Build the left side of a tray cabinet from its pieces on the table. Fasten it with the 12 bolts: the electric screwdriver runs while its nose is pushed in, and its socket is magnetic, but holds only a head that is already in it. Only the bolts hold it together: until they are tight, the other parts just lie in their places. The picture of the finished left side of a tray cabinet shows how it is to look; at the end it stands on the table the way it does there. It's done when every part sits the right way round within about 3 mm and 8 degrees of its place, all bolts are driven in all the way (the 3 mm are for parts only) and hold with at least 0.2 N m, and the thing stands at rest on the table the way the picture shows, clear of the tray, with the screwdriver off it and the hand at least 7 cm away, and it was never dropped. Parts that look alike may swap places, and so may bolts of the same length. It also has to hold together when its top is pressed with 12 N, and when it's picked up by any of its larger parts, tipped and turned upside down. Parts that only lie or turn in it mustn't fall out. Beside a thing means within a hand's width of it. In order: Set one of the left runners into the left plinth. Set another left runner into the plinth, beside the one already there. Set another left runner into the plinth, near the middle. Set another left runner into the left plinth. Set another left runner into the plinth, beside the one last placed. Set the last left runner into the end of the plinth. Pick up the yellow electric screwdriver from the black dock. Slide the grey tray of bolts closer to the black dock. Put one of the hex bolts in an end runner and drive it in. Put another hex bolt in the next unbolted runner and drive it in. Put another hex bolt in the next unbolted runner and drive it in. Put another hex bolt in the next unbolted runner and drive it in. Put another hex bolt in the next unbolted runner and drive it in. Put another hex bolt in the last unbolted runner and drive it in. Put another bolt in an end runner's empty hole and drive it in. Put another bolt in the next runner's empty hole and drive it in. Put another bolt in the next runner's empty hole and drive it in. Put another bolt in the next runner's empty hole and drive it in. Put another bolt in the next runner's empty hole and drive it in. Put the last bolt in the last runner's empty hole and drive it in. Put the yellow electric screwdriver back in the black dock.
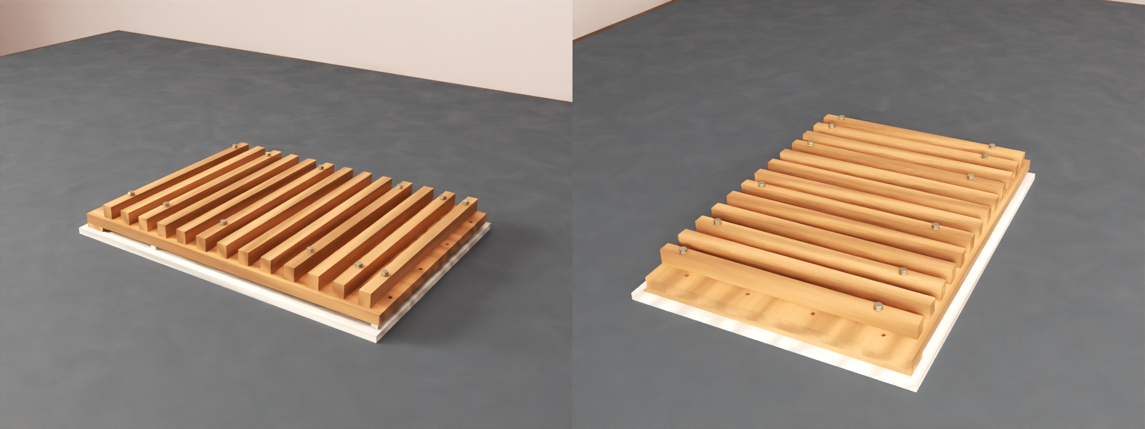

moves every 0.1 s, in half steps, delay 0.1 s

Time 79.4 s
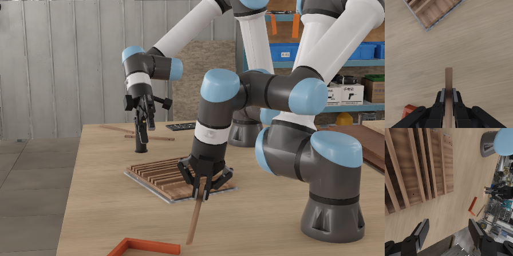C514 R471603633520573435533432434070 L507617550485594530597520486011

L476480605513540524500
L475480603511538526500
L475482603512536528500
L475484603512536528500
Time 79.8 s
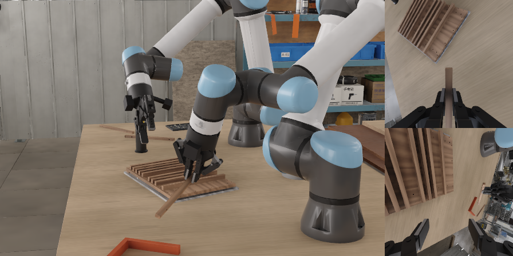C514 R471603633520573435533432434070 L502613572479588542584538461011

L475484603510536531500
L475482601508536531500
L477478600508534533500
L477478600508532533500
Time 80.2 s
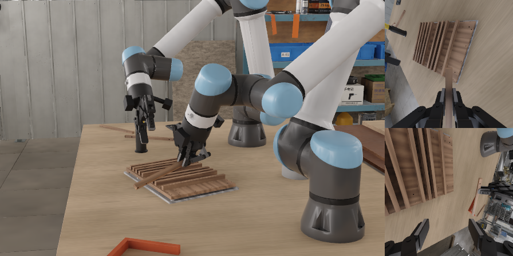C514 R471603633520573435533432434070 L497609594474581553561556444011

L477478602509532535500
L478480594508530533500
L479482581508524529500
L483488560506518521500
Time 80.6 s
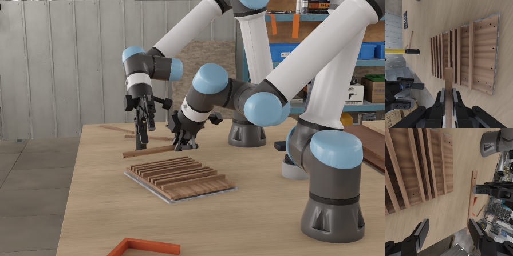C514 R471603633520573435533432434070 L492604615470572562532569435011

L488492541505512515500
L492496522
L498498509501502504500
L500500500
